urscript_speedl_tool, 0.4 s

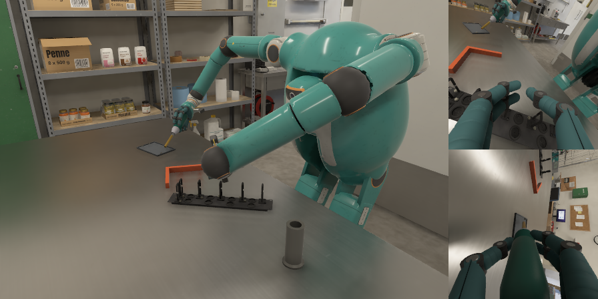R -214 425 1409, -30 41 -86, -14 -91 -38, 25, tips 0 -22 145, 12 19 146, -12 21 146. L -4 395 866, 8 47 88, 97 -23 4, 8, tips 0 13 146, 12 -12 147, -12 -13 147. Base. Camera 1259, -1 36 93, 100 2 0

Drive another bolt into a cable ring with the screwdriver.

speedl(in_tool([-0.001, -0.003, 0.004, 0.00, 0.00, 0.00]), a=5) # right
rq_move(234) # right
set_thumb([0.000, 0.000, 0.000]) # right
set_index([0.000, 0.000, 0.000]) # right
set_middle([0.000, 0.000, 0.000]) # right
speedl(in_tool([0.000, 0.000, 0.000, 0.00, 0.00, 0.00]), a=5) # left
rq_move(238) # left
set_thumb([0.000, 0.000, 0.000]) # left
set_index([0.000, 0.000, 0.000]) # left
set_middle([0.000, 0.000, 0.000]) # left
set_base([0.000, 0.000, 0.000])
